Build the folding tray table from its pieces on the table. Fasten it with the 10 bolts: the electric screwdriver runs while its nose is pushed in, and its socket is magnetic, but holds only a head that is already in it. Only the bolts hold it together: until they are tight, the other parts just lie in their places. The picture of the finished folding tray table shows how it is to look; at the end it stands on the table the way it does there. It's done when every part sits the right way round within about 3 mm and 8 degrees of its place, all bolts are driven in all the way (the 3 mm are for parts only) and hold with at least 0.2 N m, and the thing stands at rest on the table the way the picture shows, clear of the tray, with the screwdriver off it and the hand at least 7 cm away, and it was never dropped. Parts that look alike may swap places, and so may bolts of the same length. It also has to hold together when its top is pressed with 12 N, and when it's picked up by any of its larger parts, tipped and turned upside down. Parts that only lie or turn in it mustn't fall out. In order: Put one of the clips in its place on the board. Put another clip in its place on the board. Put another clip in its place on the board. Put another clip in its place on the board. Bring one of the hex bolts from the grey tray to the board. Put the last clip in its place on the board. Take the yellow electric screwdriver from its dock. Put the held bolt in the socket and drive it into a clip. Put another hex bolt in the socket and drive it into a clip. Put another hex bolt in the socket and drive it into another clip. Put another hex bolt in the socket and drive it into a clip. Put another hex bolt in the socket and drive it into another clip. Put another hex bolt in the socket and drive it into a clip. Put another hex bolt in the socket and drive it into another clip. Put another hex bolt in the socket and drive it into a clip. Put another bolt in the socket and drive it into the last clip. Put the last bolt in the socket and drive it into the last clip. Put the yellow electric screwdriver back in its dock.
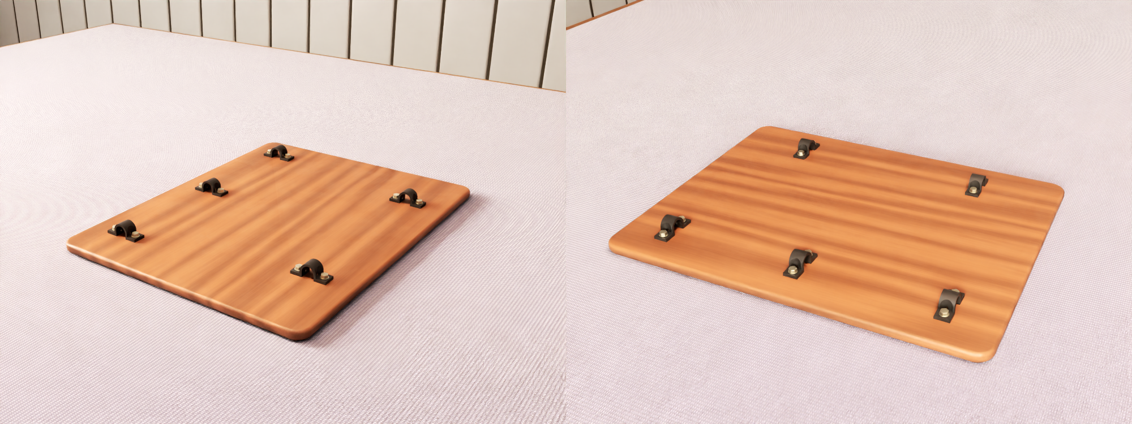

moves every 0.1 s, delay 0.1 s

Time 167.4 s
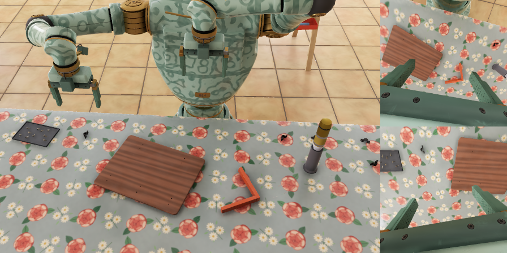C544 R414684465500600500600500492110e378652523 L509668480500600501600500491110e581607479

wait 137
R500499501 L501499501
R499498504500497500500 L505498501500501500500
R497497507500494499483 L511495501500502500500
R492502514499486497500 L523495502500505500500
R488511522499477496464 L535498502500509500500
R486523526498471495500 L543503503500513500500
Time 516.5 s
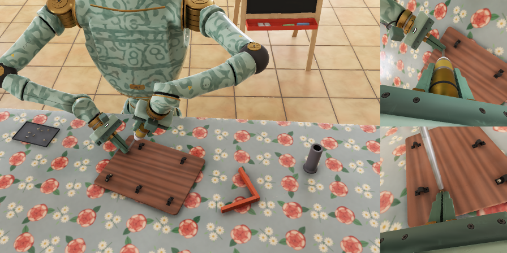C544 R443746471566564462450500413001e340686509 L460710462457587524590544497037e546656484

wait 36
L499499501
L499500501
L499501502
hold
L500500501
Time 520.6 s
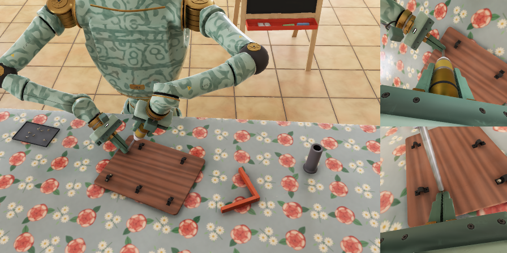C544 R443746471566564462450500413001e340686509 L459710462457587524590544497037e546656483

hold
hold
L500499500
L500500501
L499500501
L499500501
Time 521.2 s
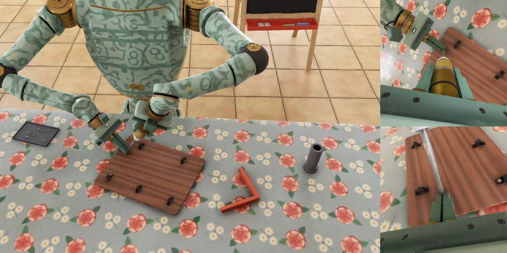C544 R443746471566564462450500413001e340686509 L459711462457587524590544497037e546657483

L499500501
L499501501
L499502501
L498502502
L498502502
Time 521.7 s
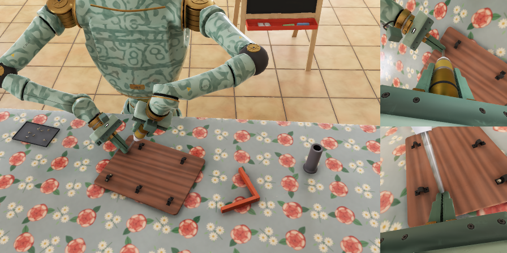C544 R443746471566564462450500413001e340686509 L459712462457587524590544497037e546657483

hold
hold
L499502501
hold
L498503501
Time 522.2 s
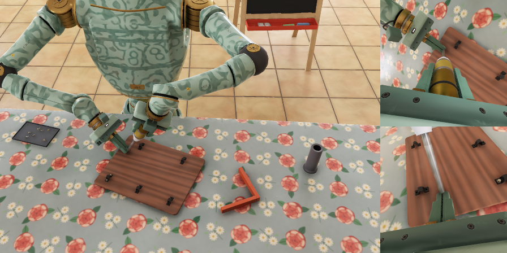C544 R443746471566564462450500413001e340686509 L459712462457587524590544497037e546657483

R500503500 L498503502
hold
L499501501
L500499500501501500500
L500499500
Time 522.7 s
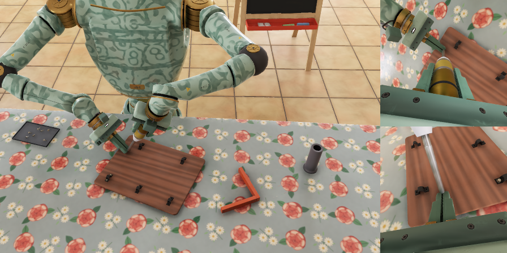C544 R443746472566565462450500413001e340686509 L459712463457587524590544497037e546657483

L500499501
hold
hold
hold
hold
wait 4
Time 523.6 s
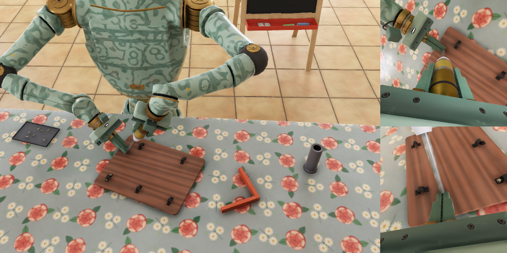C544 R443746472566565462450500413001e340686509 L459712462458587524590544497037e546657483

hold
hold
hold
hold
hold
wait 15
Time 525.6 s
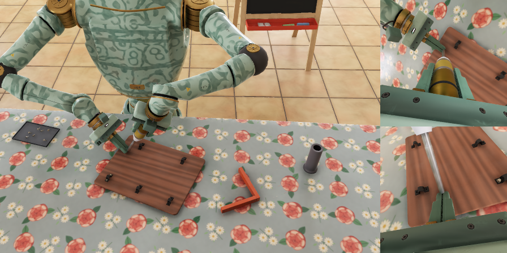C544 R443746472566565462450500413001e340686509 L459712462458587524590544497037e546657483

hold
hold
hold
hold
hold
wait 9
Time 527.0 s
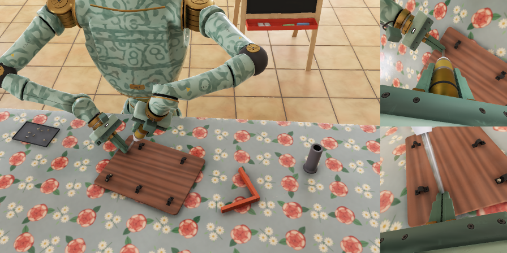C544 R443746472566564462450500413001e340686509 L459712462458587524590544497037e546657483

hold
hold
hold
hold
hold
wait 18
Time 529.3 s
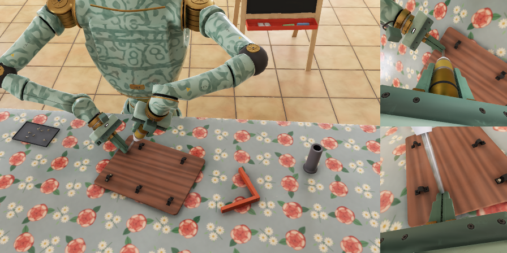C544 R443746472566564462450500413001e340686509 L459712462458587524590544497037e546657483

hold
hold
hold
hold
hold
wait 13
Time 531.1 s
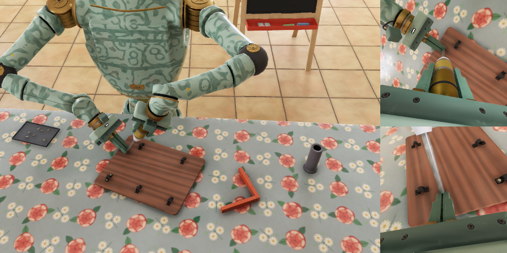C544 R443746472566564462450500413001e340686509 L459712462458587524590544497037e546657483

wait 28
R500501500
R500500500
R500499500
R500498500500500500514
R500498500499500500507
hold
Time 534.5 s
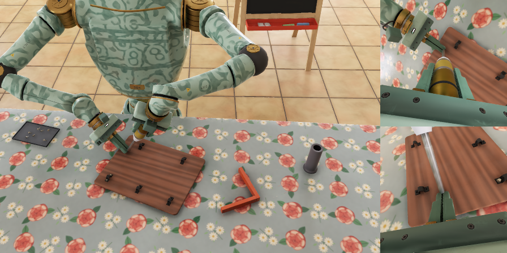C544 R443745472566565462450500413013e340686508 L459712462458587524590544497037e546657483

R500500501
hold
R498499501
R496497502
R493493504 L502497500
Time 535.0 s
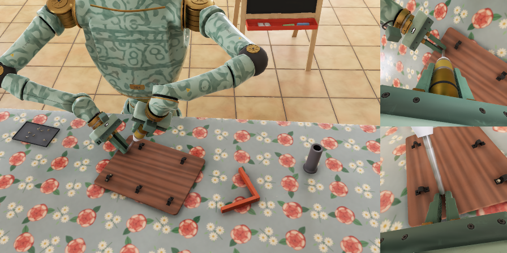C544 R442745472566565462450500413010e339686508 L458712462457587524589545497037e546657483

R490489506501501500503 L504494500500500498500
R484484508504503499500 L505490501499500496500
R479481509510508497500 L502485505497500495500
R473481509518515495497 L499482513494500491500
R470484509525522494500 L496481522492501485500
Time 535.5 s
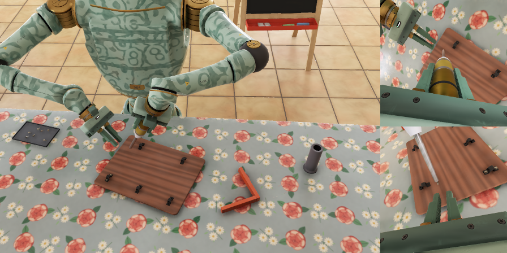C544 R434738475565567463443510419012e333680512 L460707464462590522592539496037e546654483

R466487508529527493500 L492483529490501481500
R464490508531530493500 L490488532488500479500
R463492508532531493500 L491496530489500481500
R463493507531532494500 L493502525492500486500
R462494507530533495500 L496508515496500492500
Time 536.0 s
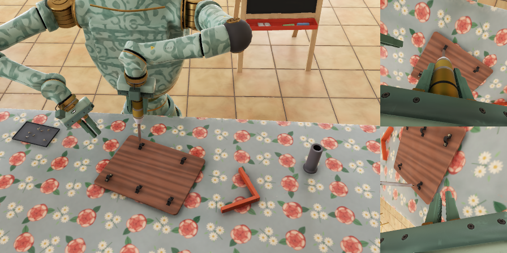C544 R415732479557577471418551474009e322670523 L456702478495600502600505491037e531634480

R462495507530535496500 L498510508
R462497507529535497500 L499507503
R462498506528536497500 L500503501500500500500
R461499507527537498500
R461501507526537499500
